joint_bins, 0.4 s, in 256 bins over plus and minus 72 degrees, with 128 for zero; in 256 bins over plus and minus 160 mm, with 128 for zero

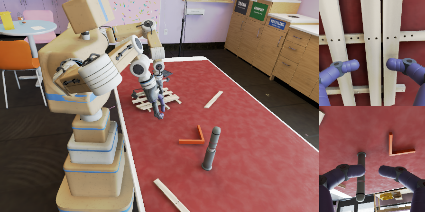R joints 131 48 -99 131 -85 7 92, 401 -291 237, 42 0 -91, 16 98 7, 19, tips 0 -18 130, 0 17 131. L joints 106 16 -120 101 -61 8 -64, 384 162 29, 0 -2 -100, 53 -85 1, 38, tips 0 29 130, 0 -26 131. Torso joints 418. Base. Camera 342 -1008 758, 5 83 -56, 100 -1 6

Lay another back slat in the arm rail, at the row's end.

128 128 128 128 128 128 128 38 128 128 128 128 128 128 133 129 131 130 125 132 129 78 128 128 128 128 128 128 128 128 128 128
